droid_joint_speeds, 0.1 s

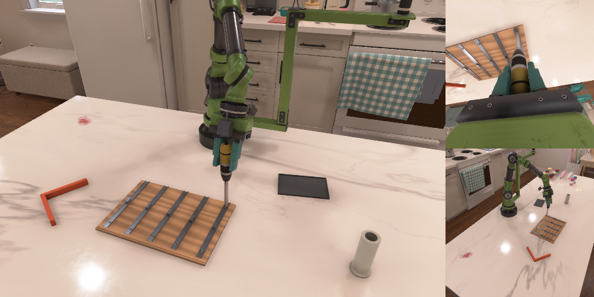R joints -36 5 -9 120 -28 46 32, 359 136 160, 33 -5 -94, 11 99 -1, 35. Camera 988 351 632, -79 -28 -54, -33 95 -1

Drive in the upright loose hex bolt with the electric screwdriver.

[-0.02, 0.02, 0.01, 0.05, -0.01, -0.08, 0.08, 1.00]
